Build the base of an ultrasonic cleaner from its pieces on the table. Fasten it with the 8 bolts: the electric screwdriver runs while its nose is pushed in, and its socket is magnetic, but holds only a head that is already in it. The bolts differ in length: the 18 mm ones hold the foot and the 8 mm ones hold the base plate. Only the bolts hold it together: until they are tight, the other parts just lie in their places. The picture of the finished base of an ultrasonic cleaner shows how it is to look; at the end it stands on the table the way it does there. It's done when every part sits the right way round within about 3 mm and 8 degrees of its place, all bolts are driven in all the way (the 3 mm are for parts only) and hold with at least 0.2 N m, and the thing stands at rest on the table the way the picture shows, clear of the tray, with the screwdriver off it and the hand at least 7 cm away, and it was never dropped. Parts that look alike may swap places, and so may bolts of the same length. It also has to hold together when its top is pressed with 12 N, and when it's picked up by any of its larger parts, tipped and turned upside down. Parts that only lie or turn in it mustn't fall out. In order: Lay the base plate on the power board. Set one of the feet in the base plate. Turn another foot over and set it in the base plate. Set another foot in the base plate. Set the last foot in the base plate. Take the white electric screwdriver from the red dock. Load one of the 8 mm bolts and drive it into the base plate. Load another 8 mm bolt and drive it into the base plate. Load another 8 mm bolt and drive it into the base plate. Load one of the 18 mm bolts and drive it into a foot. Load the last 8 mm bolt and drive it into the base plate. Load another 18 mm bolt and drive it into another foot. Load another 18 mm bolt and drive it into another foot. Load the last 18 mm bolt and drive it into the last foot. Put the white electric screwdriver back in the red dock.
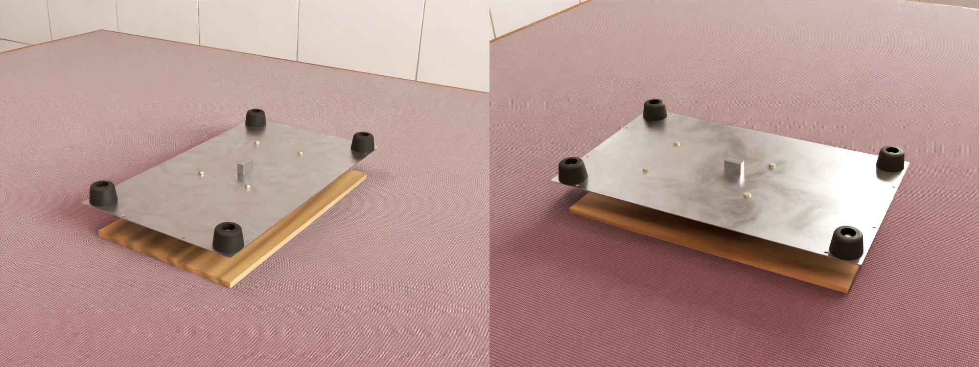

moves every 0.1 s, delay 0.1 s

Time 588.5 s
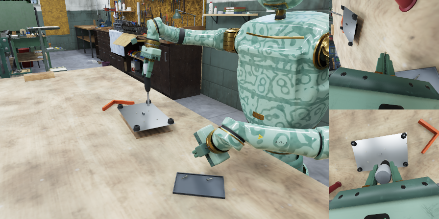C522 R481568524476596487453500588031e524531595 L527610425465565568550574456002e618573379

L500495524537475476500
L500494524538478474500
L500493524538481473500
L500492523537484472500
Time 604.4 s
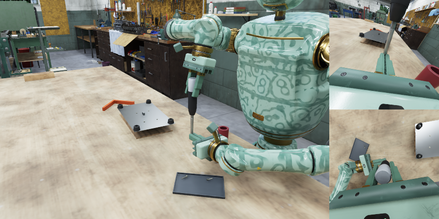C522 R525565445476596488453500588031e514517520 L526605446453511587588498548002e623589390

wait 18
L500499500500500501514
L500499500500500501510
hold
L501500501
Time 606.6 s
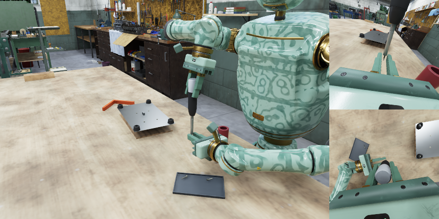C522 R525566445476596487453500588031e514518520 L526604446453510587588499548012e623589391

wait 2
L501500500
L501500499
R501497501 L502499498
R500496501 L504499494499500500500
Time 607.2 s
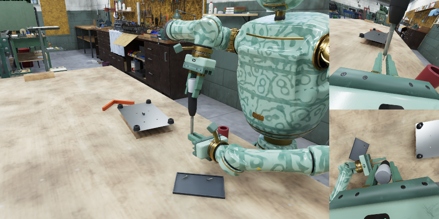C522 R525566445476596487453500588031e514518521 L526605446453510587588499548012e623589391

R500494500 L505498490496501501500
R500491500 L504500484490502503500
R500488501 L501502481482503505497
R498486503 L496504479473506508505
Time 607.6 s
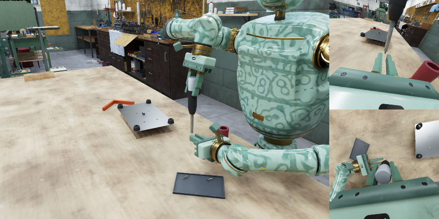C522 R525564445476596487453500588031e514516521 L527604442453515587588504547012e624587388

R494485507 L492504477466509510500
R487487515 L490505475461513510500
R480491523e492502524 L490506475460516509500
R473495531 L489505475460519508500
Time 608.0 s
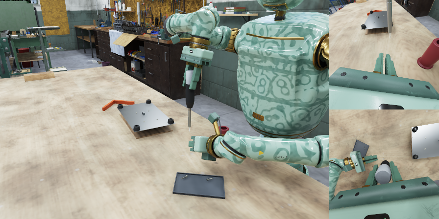C522 R522559448476596487453500588031e514513524 L524606432460547579590533526007e618577381

R468498537 L489504475462522507500
R467498539 L489503474463524504500
R466497540 L490502473464526502500
R466497540 L491501473466528499500
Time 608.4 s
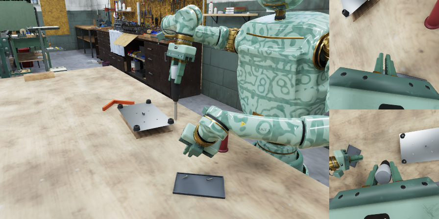C522 R509558463476596487452500588031e510516540 L519609421474580553586545475007e606565381

R466498540e498512539 L491501473468529496500
R465498540 L492502476471528494500
R464499540 L493505479475526493500
R465498539 L495507484482520494500
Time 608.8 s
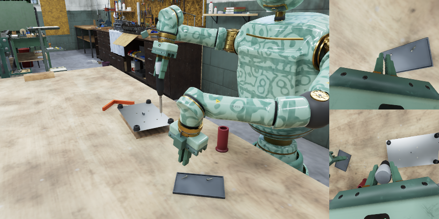C522 R495558480477596487452500588031e509521557 L515610410492598518566519428007e591555387

R466499540 L497510489488513495500
R466498540 L499512495494506497500
R466498540 L500511499498502499500
R466498539 L501507500
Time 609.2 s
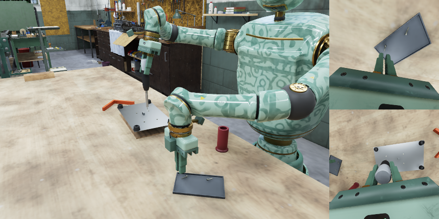C522 R480557496476596487452500588031e511525571 L513613404501600500550500413007e584554394

R466497539 L501503500
R465498538
R464498538
R464498538 L501500501
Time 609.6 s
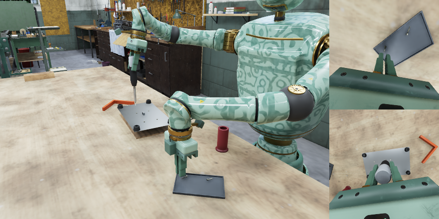C522 R465557513477596487452500588031e514527578 L513615404501600500550499413007e584555394

R466498539
R469499537
R473501533
R479505525
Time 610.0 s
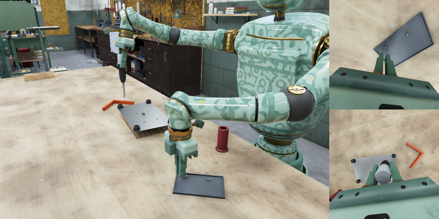C522 R451557529477596487452500588031e515529581 L513616405501600500550499413007e584555394

R486508517
R493508508
R498507503
R501506500
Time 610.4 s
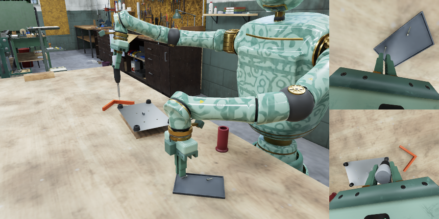C522 R444561538476596487452500588031e515530581 L513616405501600500550499413007e584555394

R501504500
R501502500
R501501499
hold
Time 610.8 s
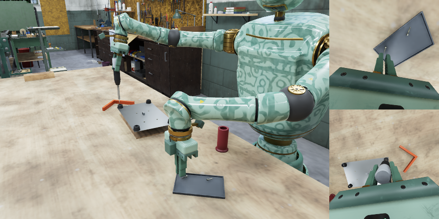C522 R444563538476596487453500588031e515532581 L513616405501600500550499413007e584555394

hold
hold
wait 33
R501499501 L501500500
R502500501 L502501501
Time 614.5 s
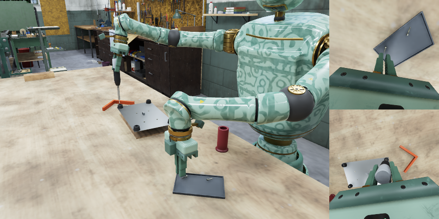C522 R444564537476596487453500588031e515532581 L513616405501600500550499413007e584555394

R502502501 L503503502
R502503500 L504504502500500501500
R502504500 L504505502
R502503500 L503505502
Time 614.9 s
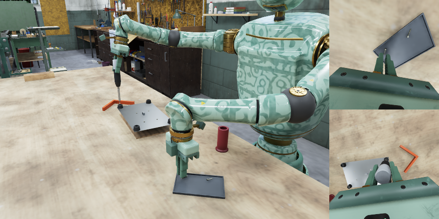C522 R444565538476596487453500588031e516532582 L514617405500600500550500413007e585556393

R501503501 L502505503
R501503501 L502504502
R501502500 L501504501
R501501500 L501503500
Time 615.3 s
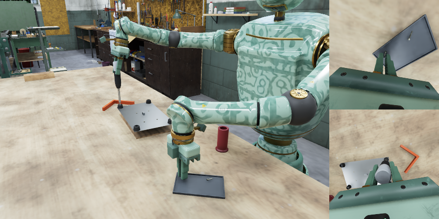C522 R444567538476596487453500588031e516533583 L515619406500600500550500413007e586557393

L501502501
R501499501 L501502500
L500501500
hold
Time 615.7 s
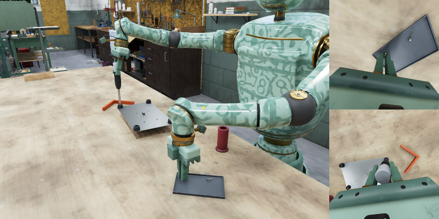C522 R444568538476596487453500588031e516534583 L515621406500600500550500413007e586558393

hold
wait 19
L501500500499500500497
R500499500
R500500500
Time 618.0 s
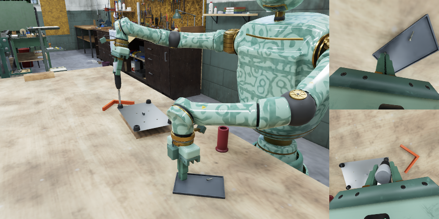C522 R444568538476596487453500588031e516534583 L515621406500600499550499413002e586558394

R501501500
R501502500 L501500500500500500497
R500502500
R500501500
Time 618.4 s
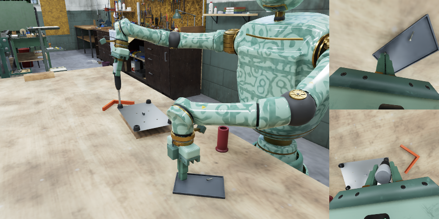C522 R444569538476596487453500588031e516534583 L515621406500600499550499413001e586558394

R501501500
R502501500
R501501500 L501500500500500500505
R501502500
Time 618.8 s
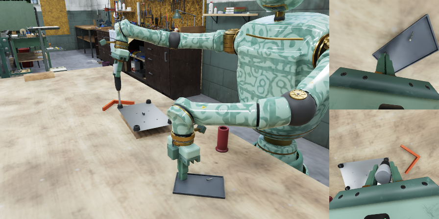C522 R444570538476596487453500588031e516535583 L515621406500600499550499413002e586558394

R501503500 L501497500
R500504500 L501494501
R500504500 L500489502502498501500
R500504500 L501485504504496502500
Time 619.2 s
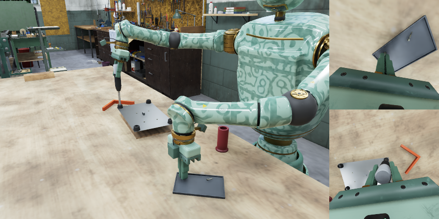C522 R444571538476596487453500588031e516535583 L515619406500600499550499413002e586558393

L503485508509491503500
L504487514514485505500
R500504500 L505491520520478506500
L506493525526473506500e529511483
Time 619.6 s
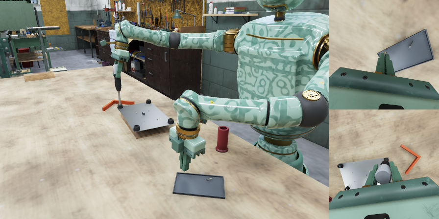C522 R444571538476596487452500588031e516535583 L517614411493599514563515424002e590557388

L507495528531471505500
R500503501 L507495529533472503500
L508496530534473500500
L507493529536475498500
